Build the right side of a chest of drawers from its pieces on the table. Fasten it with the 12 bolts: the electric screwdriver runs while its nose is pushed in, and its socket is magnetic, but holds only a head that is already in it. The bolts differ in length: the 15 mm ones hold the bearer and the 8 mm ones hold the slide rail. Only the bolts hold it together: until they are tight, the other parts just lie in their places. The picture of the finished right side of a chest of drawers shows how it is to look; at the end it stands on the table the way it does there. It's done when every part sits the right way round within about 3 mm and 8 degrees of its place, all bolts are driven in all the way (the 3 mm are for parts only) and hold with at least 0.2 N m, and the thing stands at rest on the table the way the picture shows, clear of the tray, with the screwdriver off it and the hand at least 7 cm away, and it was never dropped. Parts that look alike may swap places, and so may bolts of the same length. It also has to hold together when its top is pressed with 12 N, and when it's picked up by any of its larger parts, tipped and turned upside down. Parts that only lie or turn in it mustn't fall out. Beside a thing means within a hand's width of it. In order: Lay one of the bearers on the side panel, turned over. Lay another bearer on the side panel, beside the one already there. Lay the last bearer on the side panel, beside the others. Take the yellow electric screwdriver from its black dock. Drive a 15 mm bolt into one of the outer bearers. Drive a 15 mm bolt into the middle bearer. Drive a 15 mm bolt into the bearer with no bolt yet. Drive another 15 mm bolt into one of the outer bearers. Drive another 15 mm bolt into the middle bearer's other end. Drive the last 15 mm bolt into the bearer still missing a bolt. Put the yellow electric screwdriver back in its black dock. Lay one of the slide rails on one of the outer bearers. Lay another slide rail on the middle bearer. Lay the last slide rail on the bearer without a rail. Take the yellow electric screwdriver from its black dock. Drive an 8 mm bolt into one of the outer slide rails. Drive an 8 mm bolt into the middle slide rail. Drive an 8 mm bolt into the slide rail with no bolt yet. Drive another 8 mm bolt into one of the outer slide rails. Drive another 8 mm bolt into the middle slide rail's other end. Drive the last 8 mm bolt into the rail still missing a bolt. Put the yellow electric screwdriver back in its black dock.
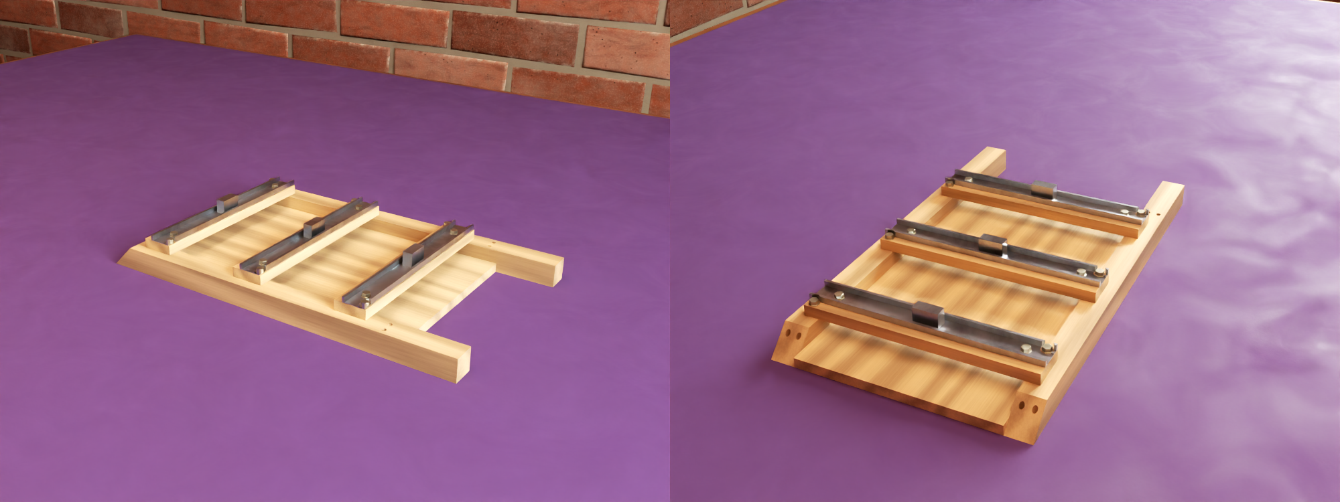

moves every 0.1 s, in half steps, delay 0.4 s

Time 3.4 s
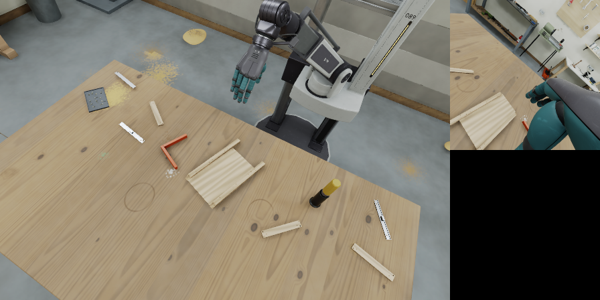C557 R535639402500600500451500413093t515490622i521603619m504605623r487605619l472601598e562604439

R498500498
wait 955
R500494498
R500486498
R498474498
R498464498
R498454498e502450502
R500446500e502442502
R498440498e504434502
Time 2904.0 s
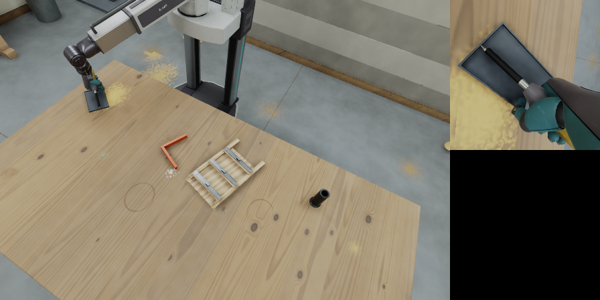C557 R362730490554572544427566482000t536564603i519532573m506530574r491526568l480528567e373669492

hold
Rr500501492
Rm499500499
Ri502499494
hold
Rm500500499
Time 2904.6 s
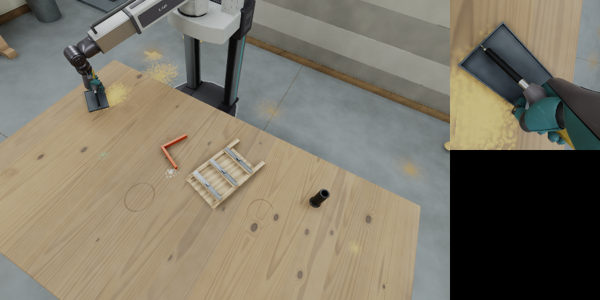C557 R363730490554572544427566482000t536564603i519532574m505529574r491526568l480528567e373669492

R500498496
Rr501501491
Rm501500499
hold
Ri501499494
R500498496
hold
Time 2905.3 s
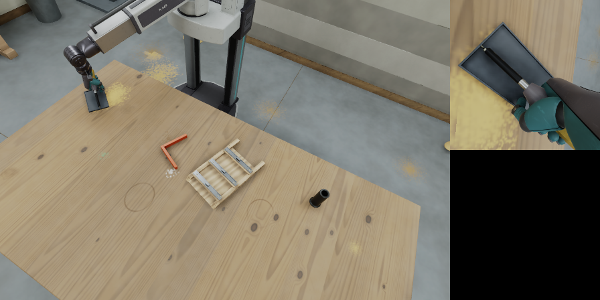C557 R363730490554572544427566482000t536564603i519531574m505529574r492526568l480528567e373669492

R500498498r500501491
R500498498
Ri500499493
hold
R500498498
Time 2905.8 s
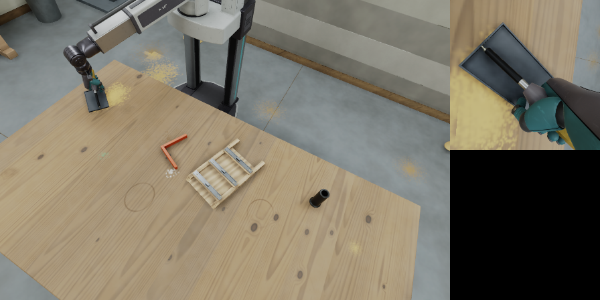C557 R363730490554572544427566482000t536564603i519531574m506529574r492526568l480528567e373668492

hold
Rr499501491
R498498498
hold
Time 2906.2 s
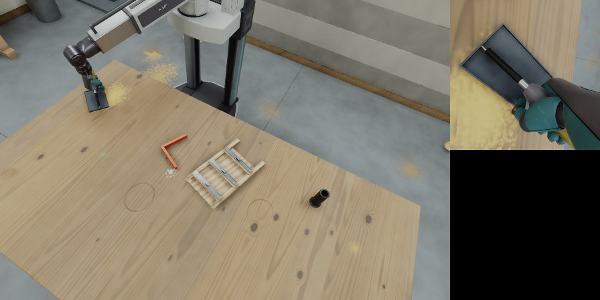C557 R363730490554572544427566482000t536564603i519532573m506529574r492526568l480528567e373668492

hold
R500498498
hold
Ri501499494
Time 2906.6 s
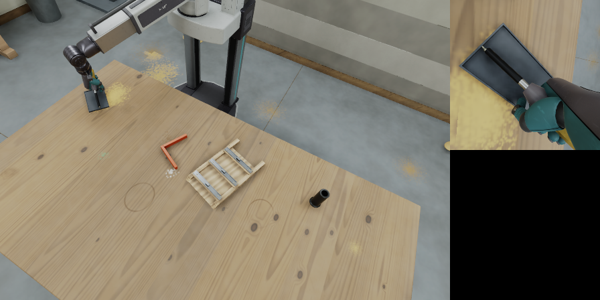C557 R363729490554572544427566482000t536564603i519532573m506529574r491526568l480528567e373668491

Rm499499500
R498490502r500501491
R496474506
R496458508m500500499
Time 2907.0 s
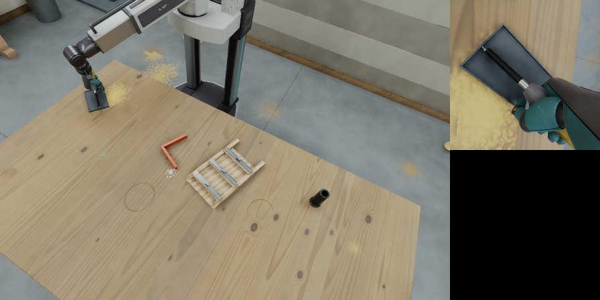C557 R363729490554572544427566482000t536564603i519532574m506529574r491526568l480528567e373668491

R496446504
R496442502
R496440500
R498454500
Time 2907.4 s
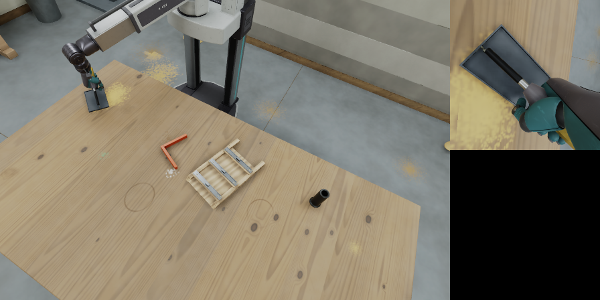C557 R362725491553572544427566482000t536564603i519532574m505528574r491526568l480528567e373664492

Rm501501499
Rr501501492
R498500498i502499493
R498498498
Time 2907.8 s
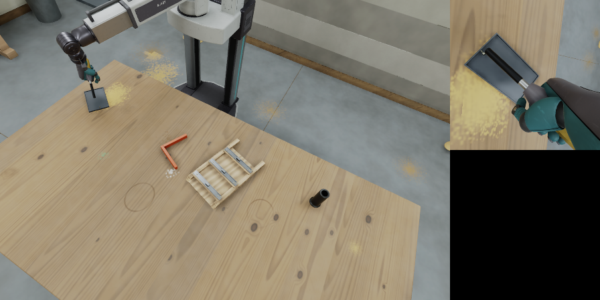C557 R362713491553572544427565482000t536564603i519532574m505528574r491526568l480528567e373654493

hold
hold
Rr500501491
hold
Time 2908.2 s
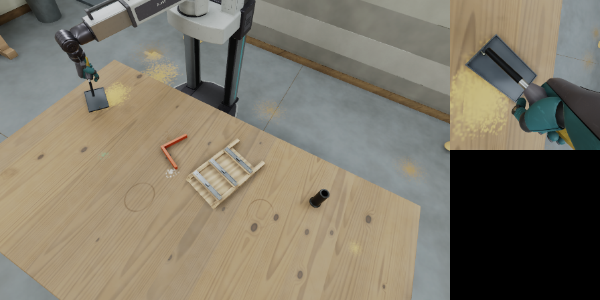C557 R362713491554572545427566482000t536564603i519531574m506529574r492526568l480528567e373654493

Ri501499493m499500500
hold
Rr499501491
hold
Rm501500500
Ri500499493
hold
hold
hold
hold
hold
Rr500501491
hold
hold
hold
Ri501498493
hold
hold
Rm499500499
hold
hold
hold
Rr501501491
hold
Ri501499494m501500499
hold
hold
Rr500500491
hold
hold
hold
hold
hold
Ri502499493r499501492
hold
hold
hold
hold
hold
Ri501500493m499500500
Rr500501491
hold
hold
hold
Rm501500500
Ri500499493
hold
hold
Rm500500499
hold
hold
hold
hold
Rr501501492
Ri501499494
hold
hold
Rl503501485
Rr500501491
hold
hold
Ri501498494
Rr499501491l502501486
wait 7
R498498500i501499493
R494494502
R490498505498498500500m499500499r500501491
R490518507
R490538507l502501486
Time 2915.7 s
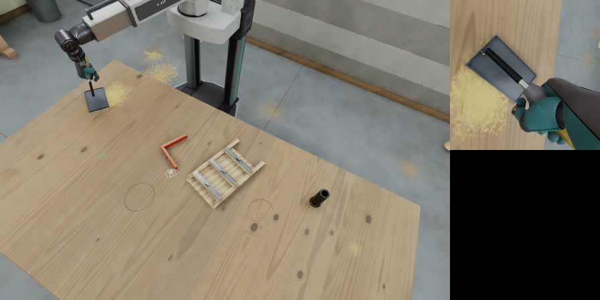C557 R362713491554572545427566482000t536564603i519531574m506529574r491526568l480528567e373654493

R492550504500500500500
R494552502
R496544498m501500499
R500534498
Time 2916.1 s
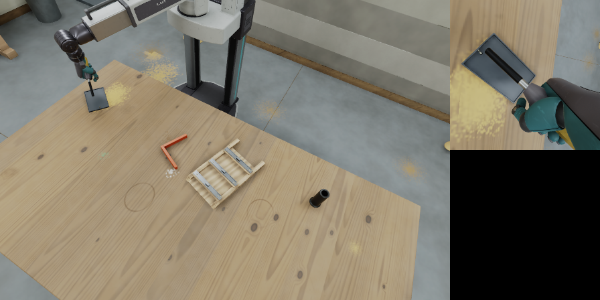C557 R360716493553572545427566481000t536564603i519531574m505529574r491526568l480528567e371657494

R500516498
hold
R500498498
Rr501501491
